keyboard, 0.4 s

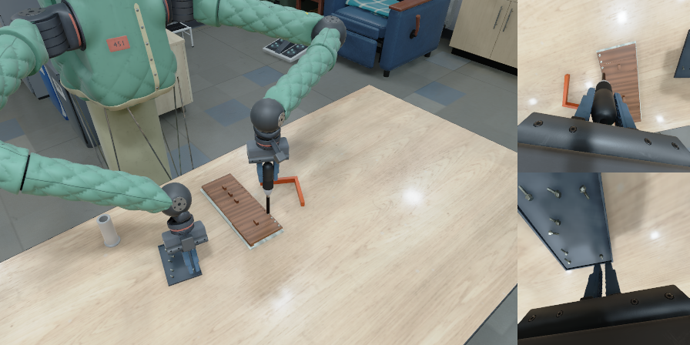R -202 902 660, 15 93 -34, 91 0 41, 7. L 8 754 865, 0 100 0, -99 0 -14, 32. Base. Camera 1693, -2 65 76, 100 2 0

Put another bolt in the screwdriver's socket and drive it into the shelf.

L> a1 f2 x32
